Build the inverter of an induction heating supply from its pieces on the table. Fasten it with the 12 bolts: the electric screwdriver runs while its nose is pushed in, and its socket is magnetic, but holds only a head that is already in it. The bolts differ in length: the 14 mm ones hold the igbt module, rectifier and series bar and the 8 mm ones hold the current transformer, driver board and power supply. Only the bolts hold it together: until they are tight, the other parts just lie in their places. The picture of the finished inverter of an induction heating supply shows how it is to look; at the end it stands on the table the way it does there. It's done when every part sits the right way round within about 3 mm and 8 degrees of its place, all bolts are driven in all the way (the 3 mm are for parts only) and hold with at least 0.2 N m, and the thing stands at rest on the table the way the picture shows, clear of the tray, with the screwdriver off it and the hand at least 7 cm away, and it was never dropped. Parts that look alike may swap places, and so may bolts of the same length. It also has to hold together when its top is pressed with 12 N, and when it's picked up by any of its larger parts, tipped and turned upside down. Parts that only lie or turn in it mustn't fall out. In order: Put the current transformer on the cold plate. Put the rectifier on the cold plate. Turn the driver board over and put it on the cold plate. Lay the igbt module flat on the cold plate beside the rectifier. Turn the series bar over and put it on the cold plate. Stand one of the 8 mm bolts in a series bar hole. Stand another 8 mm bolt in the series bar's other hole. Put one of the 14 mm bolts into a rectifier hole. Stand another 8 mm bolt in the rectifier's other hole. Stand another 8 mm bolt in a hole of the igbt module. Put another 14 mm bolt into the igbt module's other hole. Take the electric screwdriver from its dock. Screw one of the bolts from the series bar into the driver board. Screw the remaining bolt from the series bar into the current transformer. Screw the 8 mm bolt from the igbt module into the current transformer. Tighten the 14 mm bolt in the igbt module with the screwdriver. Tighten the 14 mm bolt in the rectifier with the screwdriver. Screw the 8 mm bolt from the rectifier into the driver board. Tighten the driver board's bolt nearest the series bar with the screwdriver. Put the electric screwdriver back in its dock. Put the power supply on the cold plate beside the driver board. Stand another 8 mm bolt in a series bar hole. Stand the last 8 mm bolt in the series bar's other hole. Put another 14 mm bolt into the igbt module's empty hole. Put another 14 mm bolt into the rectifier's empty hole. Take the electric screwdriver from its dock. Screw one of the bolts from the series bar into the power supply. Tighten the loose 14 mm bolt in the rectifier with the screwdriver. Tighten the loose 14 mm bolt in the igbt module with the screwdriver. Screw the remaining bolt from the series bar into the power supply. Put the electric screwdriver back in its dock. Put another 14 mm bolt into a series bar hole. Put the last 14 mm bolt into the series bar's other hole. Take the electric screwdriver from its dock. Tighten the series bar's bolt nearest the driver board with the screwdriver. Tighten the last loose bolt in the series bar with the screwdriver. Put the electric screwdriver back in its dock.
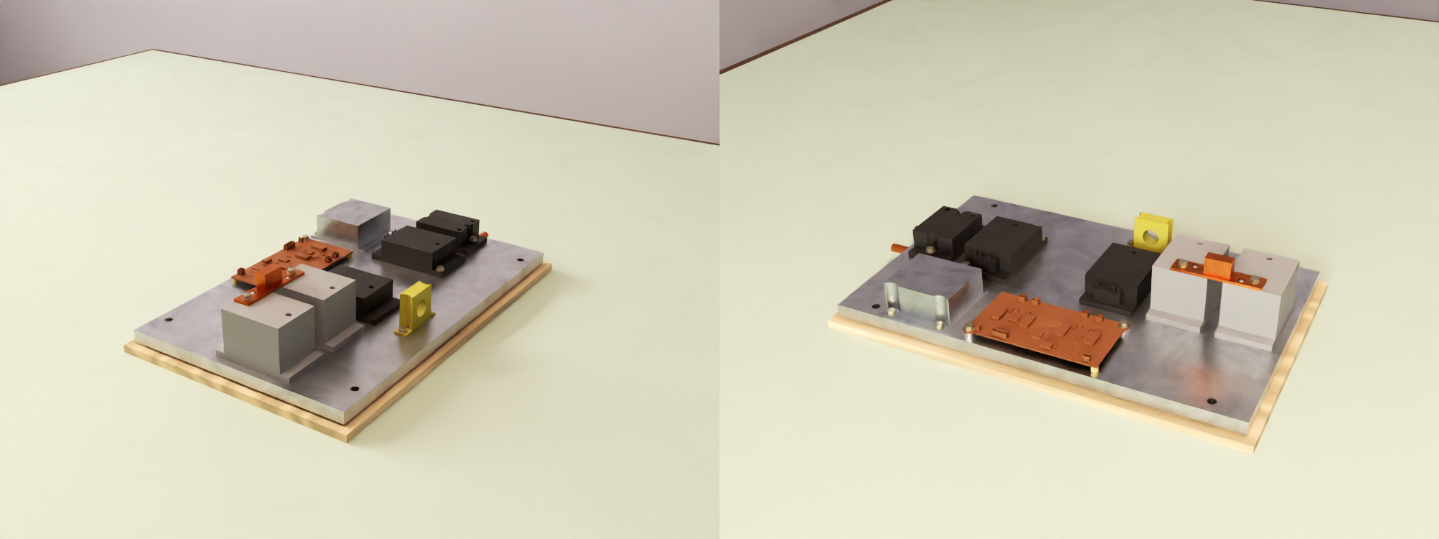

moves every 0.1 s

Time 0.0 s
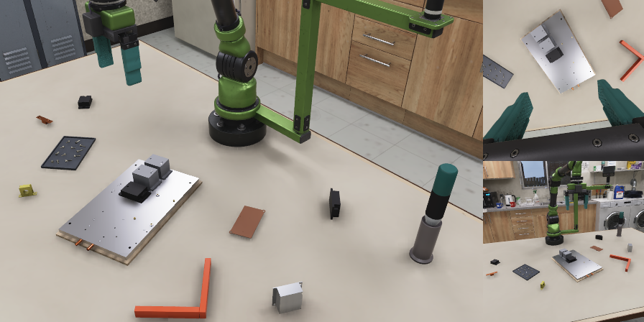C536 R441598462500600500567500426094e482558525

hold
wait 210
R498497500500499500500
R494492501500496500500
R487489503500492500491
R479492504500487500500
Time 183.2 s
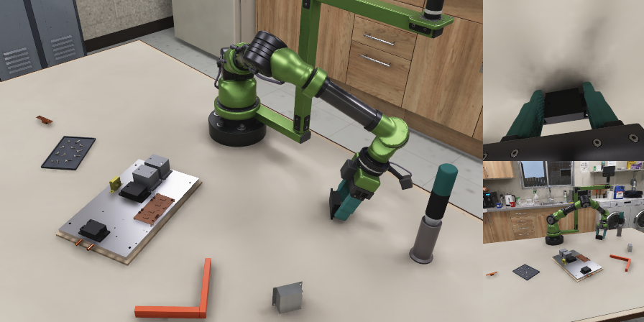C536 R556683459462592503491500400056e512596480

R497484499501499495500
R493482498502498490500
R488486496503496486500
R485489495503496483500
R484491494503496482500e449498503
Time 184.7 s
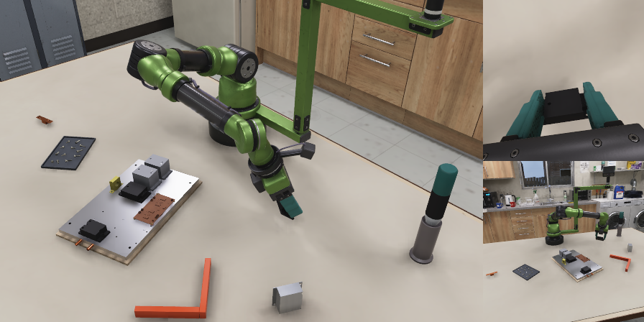C536 R526671449545587519521510403056e446606493

R473499492503495482500e476533511
R474500492503495482500
R475501492503495482500
R476502493503495482500
R478502494503495482500
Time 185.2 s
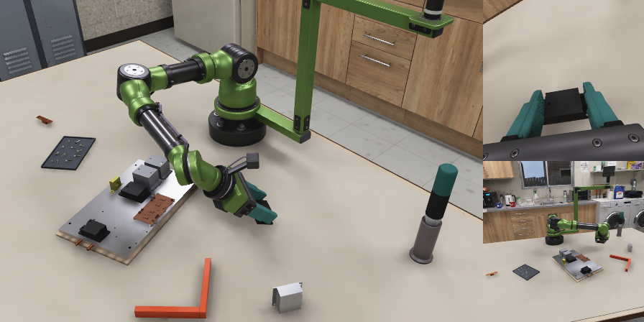C536 R512671445569566528532507406056e437623498

R480503494503495482500
R482506494503496483500
R484509495503496484500
R489512497502496488500e506524494
R493515498501497492500
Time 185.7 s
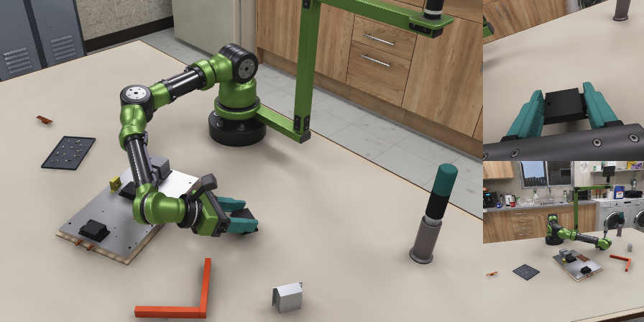C536 R503675443583542537541501409055e438636496

R497514499
R499511500500500499500
R500506500
hold
hold
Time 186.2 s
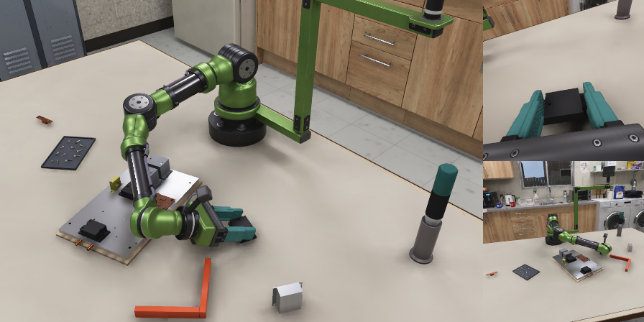C536 R502680442584538538541500409056e440640495

hold
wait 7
R500501500
R500503499
R501504499
R501503500
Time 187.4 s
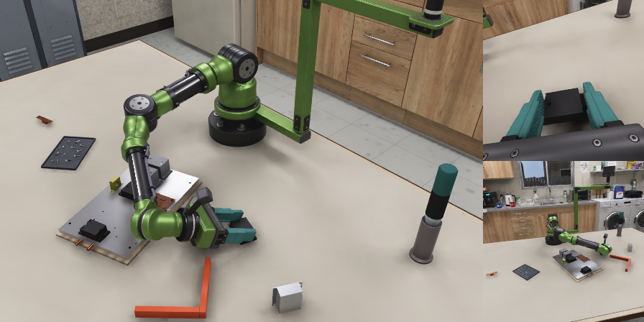C536 R503681442584538538541500409056e440640494

hold
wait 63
R500501500500500500515
R500501500500500500507
hold
hold
